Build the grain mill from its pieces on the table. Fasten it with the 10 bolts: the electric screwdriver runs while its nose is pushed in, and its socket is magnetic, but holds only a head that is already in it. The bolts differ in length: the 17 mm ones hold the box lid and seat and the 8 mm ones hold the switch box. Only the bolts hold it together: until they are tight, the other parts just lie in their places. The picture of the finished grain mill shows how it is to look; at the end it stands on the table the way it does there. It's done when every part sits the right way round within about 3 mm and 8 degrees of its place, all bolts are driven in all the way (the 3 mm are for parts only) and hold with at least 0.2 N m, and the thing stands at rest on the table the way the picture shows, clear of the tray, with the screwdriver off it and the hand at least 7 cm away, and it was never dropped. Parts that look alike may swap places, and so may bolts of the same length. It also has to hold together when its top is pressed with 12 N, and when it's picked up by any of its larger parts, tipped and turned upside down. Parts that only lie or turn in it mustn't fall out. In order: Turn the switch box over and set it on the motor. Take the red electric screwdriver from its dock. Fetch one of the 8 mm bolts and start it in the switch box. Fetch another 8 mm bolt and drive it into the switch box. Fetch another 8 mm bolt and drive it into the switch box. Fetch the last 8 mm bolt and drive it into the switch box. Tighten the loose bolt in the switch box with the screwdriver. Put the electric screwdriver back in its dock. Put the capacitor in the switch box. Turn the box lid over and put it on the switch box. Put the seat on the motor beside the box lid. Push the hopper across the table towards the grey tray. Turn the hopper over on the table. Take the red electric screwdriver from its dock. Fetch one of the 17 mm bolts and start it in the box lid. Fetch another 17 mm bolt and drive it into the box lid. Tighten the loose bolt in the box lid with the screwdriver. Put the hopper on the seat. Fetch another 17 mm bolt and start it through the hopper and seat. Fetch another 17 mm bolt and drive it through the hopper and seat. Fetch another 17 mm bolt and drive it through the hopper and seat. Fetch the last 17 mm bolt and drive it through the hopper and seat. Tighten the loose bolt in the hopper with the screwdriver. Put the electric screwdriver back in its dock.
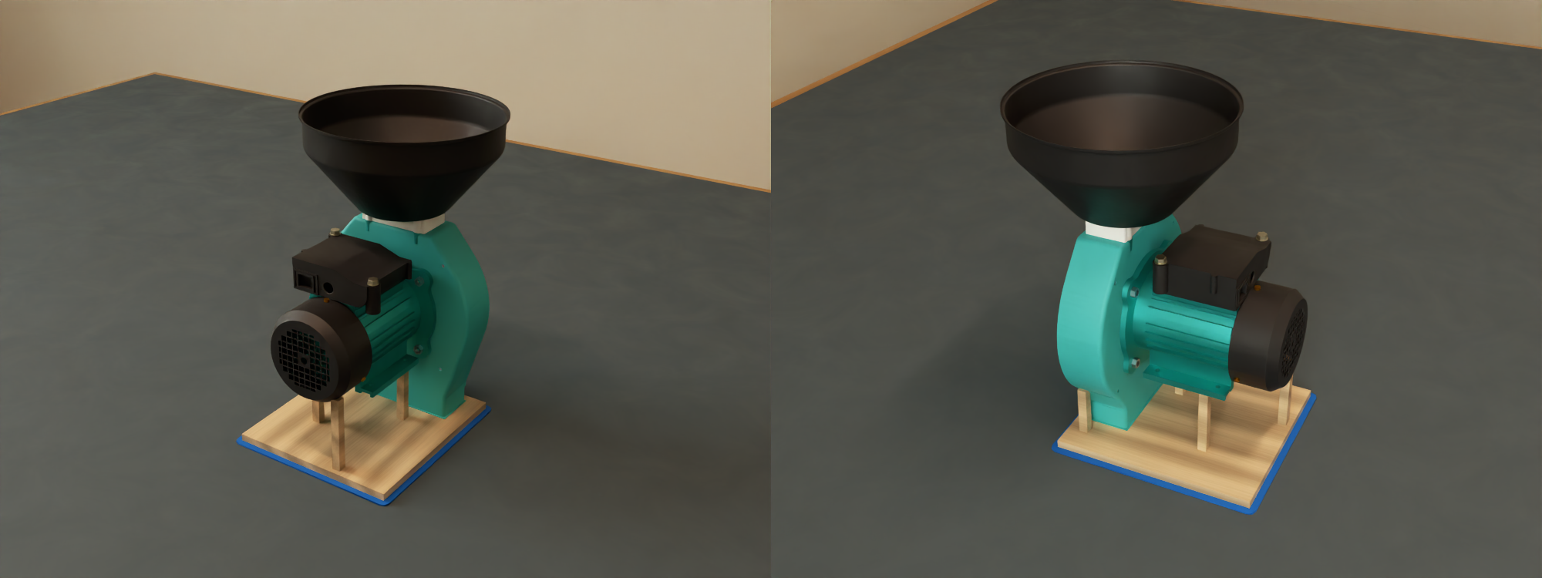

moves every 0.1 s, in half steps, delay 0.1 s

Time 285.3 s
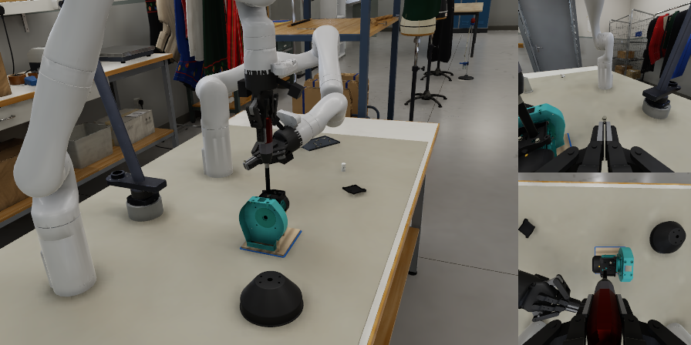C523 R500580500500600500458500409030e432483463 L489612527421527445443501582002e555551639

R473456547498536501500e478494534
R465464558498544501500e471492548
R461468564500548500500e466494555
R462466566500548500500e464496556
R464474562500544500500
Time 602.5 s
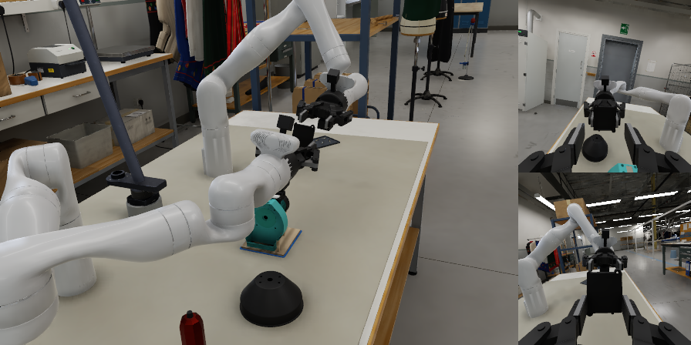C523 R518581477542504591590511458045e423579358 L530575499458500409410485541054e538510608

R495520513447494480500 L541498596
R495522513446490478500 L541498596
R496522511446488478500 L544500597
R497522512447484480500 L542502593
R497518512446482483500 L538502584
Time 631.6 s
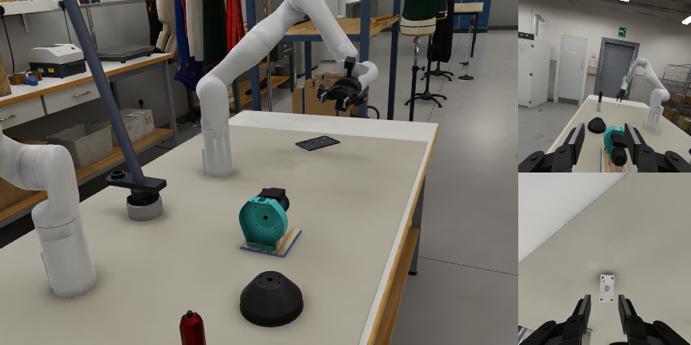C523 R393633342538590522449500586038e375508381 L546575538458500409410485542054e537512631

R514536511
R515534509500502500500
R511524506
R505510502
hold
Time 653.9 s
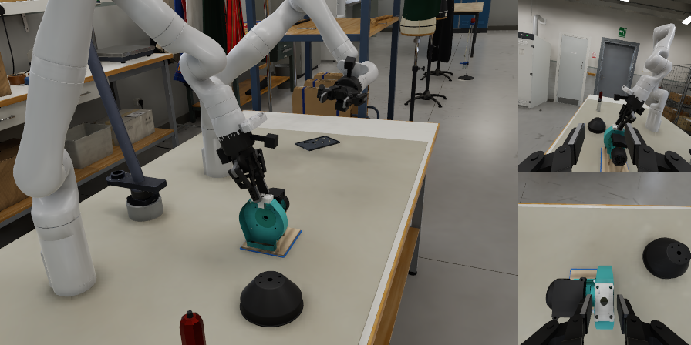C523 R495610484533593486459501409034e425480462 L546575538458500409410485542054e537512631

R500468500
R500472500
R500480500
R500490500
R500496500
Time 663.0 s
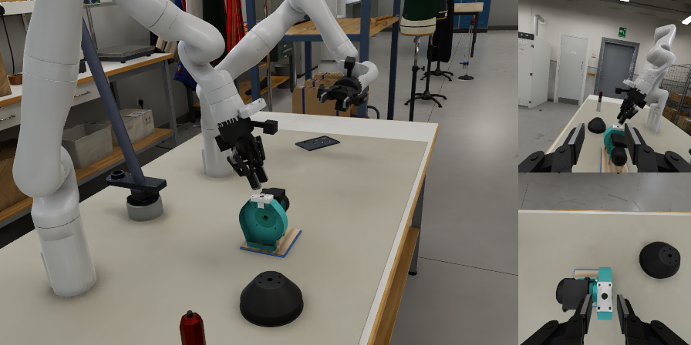C523 R495603484533593486459501409034e420478460 L546575538458500409410485542054e537512631

R495490460498482505500e485496461
R491502445497474508500e490498443
R490506439500472509500e490500439
R490510439500470509500e489502441
R488512435499470507500e490504439
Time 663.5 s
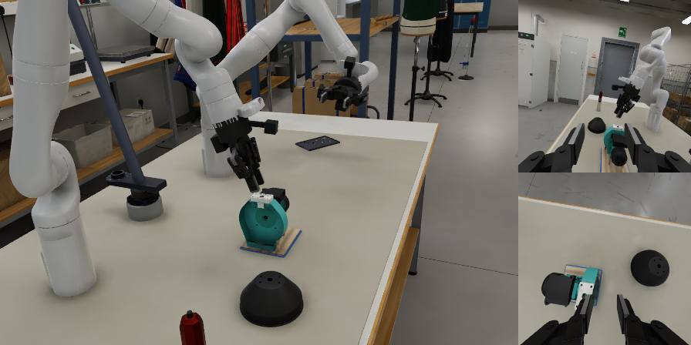C523 R493601474530595490476498403034e416477449 L546575538458500409410485542054e537512631

R489514437499470507500e494508433
R492520433499468507500e499516419
R489528428500466509500e507526403
R490534424501464508540e508538382
R489542417501458508540e507560354
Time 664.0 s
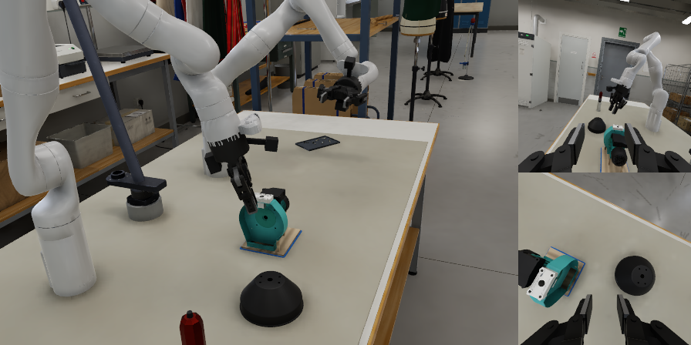C523 R490605456526597497505495400034e415480430 L546575538458500409410485542054e537512631

R487552409501452508540e505586331
R486556405501450506540e496610322
R487554409502452504530e487628330
R489550417502456504500e479636351
R490546424502458504500e479640376
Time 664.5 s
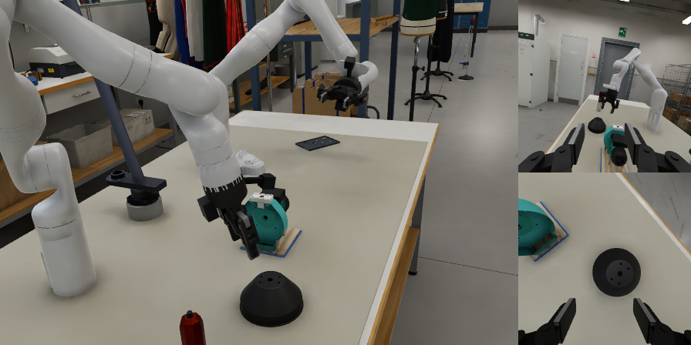C523 R487617434519598508547498412074e414504388 L546575538458500409410485542054e536512631

R492546433502464504500e480620408
R492550444502470504500
R498546466501480502500
R502538484500490500500e507520490
R502524499
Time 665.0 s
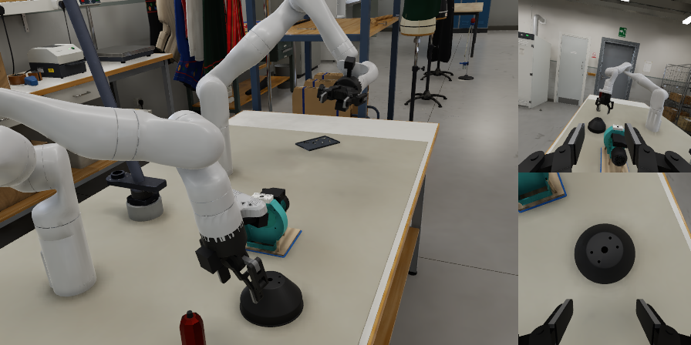C523 R485629418514598515571501430080e409531366 L546575538458500409410485542054e537512631

hold
hold
hold
R500500500
hold
hold
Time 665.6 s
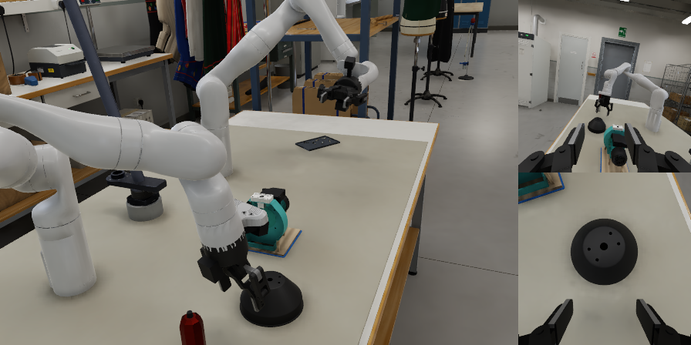C523 R485632418514598515572500431080e410531366 L546575538458500409410485542054e537512631

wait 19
R500512500 L501492502502500499500
R499528503 L501484506504500500500
R499548507 L499506522518500496500
R503558507 L497542543535498491500
R507554510 L500568557547496488500
R512540512 L500580564553496487460
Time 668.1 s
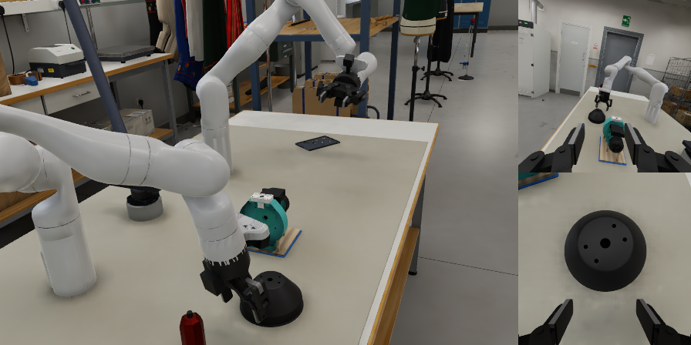C523 R485641419514598516572501431080e414536365 L546577543459513410410482539054e531505630

R518522520e535518504 L499584566557496485460e448446462
R527508525 L500582568558494483460
R542498534 L499580571558492483500
R555498539500498500500 L500582572556490483464
R564498544500496500500 L498582573555490482500
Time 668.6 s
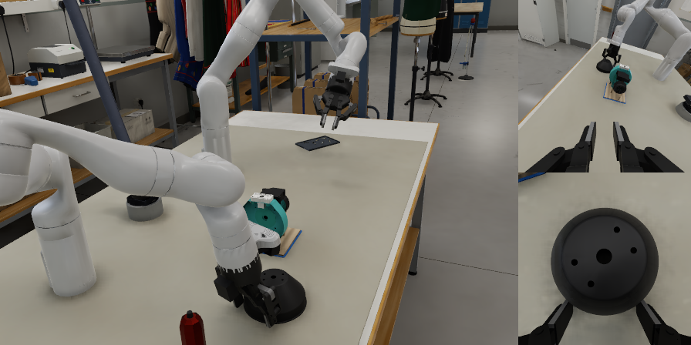C523 R491647424514598515572500431080e423539367 L546598561468559426405479524014e518493622

R565500547500494500500e573516531 L497582576557488481500
R564500550500492500500 L496578574556488479500e449466431
R563500553500492500500 L495576570555488480500e457474414
R566498554500490500500 L495568557546490481500
R565500552500488500500 L498560538535492484500
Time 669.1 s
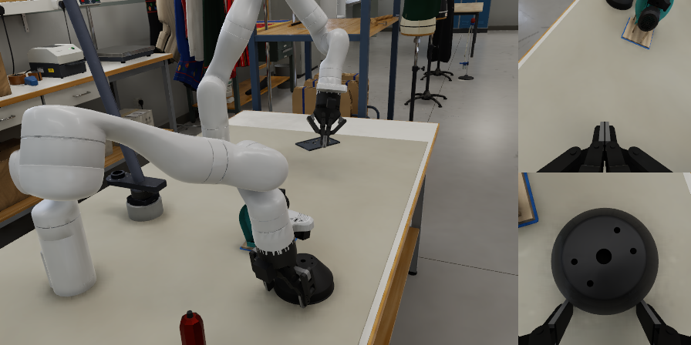C523 R510646438513598516576501436080e446543377 L545621582489593464401489503000e506484605

R564500550499486498500e565522541 L499546518520496491500
R562500549499484498500 L496534502509498496500
R559500552500482500500 L498520496
R556500556500480500500
R555500559499478498500e556528551
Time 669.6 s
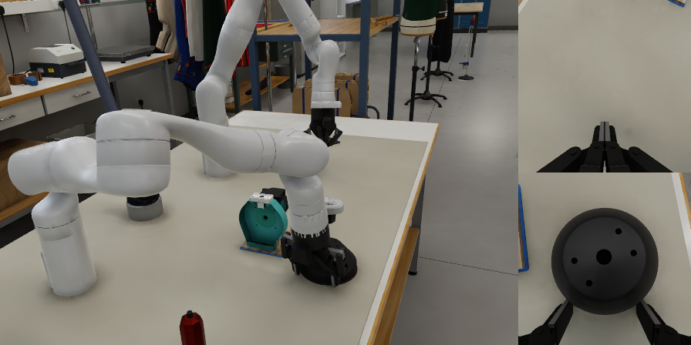C523 R525646450510598518584501446081e459548386 L545630585495597476400495499000e508485602

R556500560499476498500
R549500566500474500500
R543498571500472500500
R536500574500472500500
R532500571499474498500e543522562
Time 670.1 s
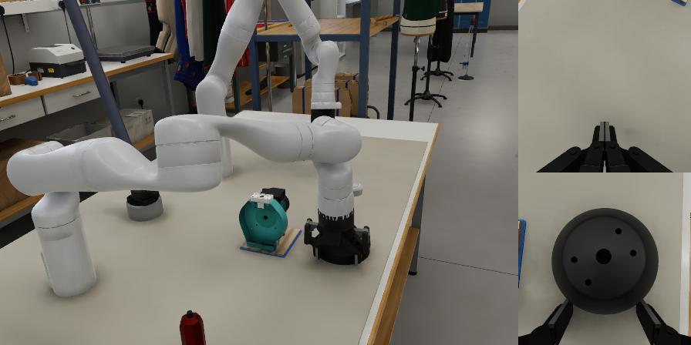C523 R538646466506598520594501467080e474554402 L545630585496597476400495499000e508485602

R524500573499476498500
R518500578500478500500
R510500585502480499500
R507500578502484499500
R501500581502484499500e525512559
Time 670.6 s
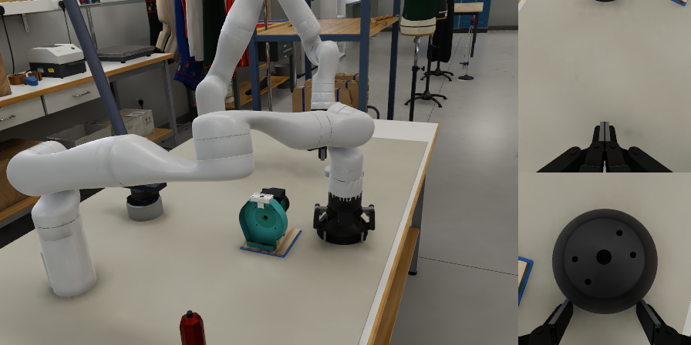C523 R544646486502598520599501488080e484558419 L545630585496597476400495499000e508485602

R498500582500486500500
R496502583499488498500
R492502585499490498500
R491500581500492500500e515508561
R492500578500494500500
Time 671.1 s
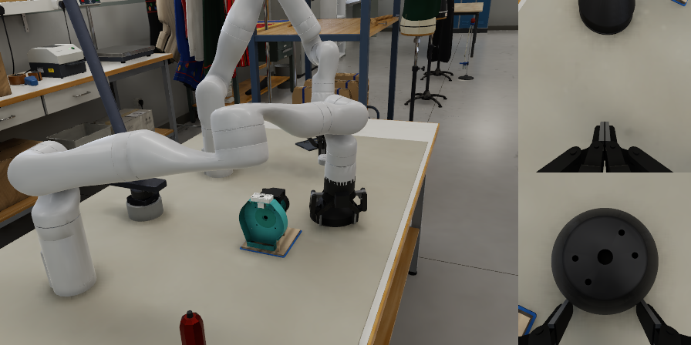C523 R543646508499598521600501500080e489560436 L545630585495597476400495499000e508485602

R490500579
R490500579499496498500
R493500578
R497498580500496500500e505512570
R499500575
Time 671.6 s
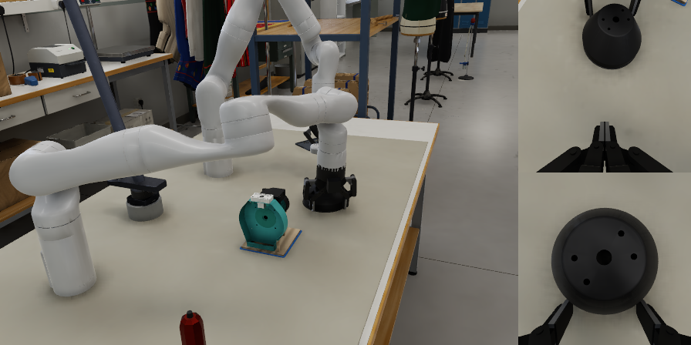C523 R541646529499598520600500504080e492561453 L545630585495597476400495499000e508485602

R499502571
R499502560
R498500540
R501492513
R503482492
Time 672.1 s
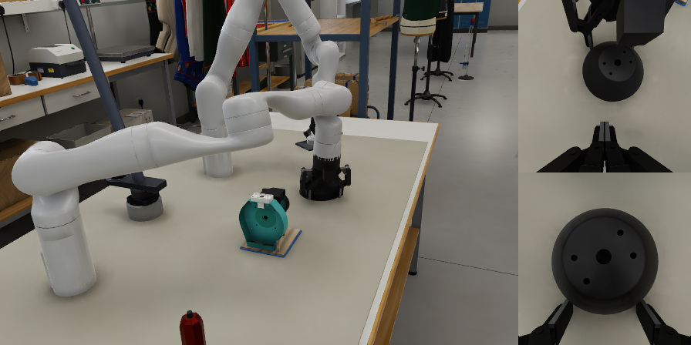C523 R541646545498598520600501505081e492564469 L545630585495597476400495499000e508485602

R505458482
R504436485
R498432490502508495500e493456475
R493446490500516489460
R491468489500524485460
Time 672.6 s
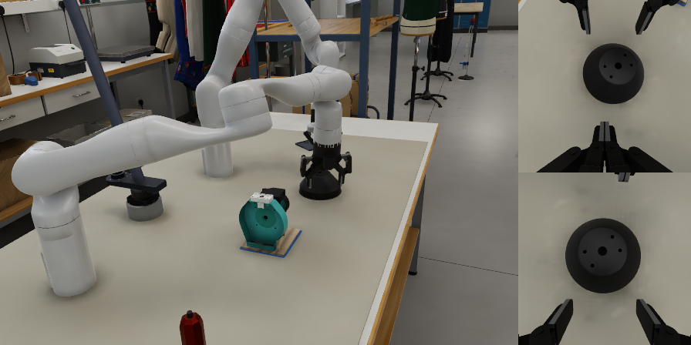C523 R541634543500598521600499503080e491556466 L545630585496597476400495499000e508485602

R487484495501526482460e483432462
R485494491502528484460e476424471
R487496491503526483461e470420483
R489496490505526482500e468422492
R488498492506524484500e466426502
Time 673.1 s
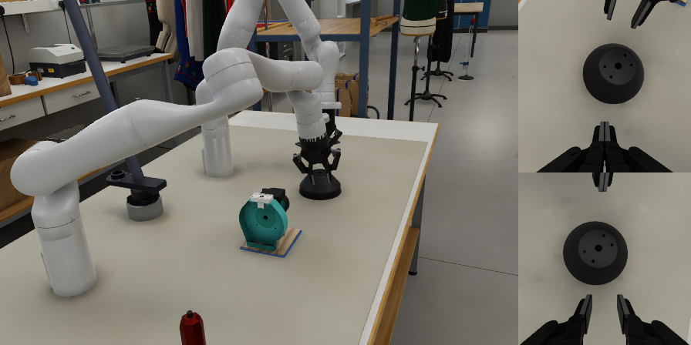C523 R538630541520596519597484480024e485538458 L545630585495597476400495499000e508485602

R489496494505520487500
R491496495504516489500
R495498498504510494500
R498498501501504497500
R502498499
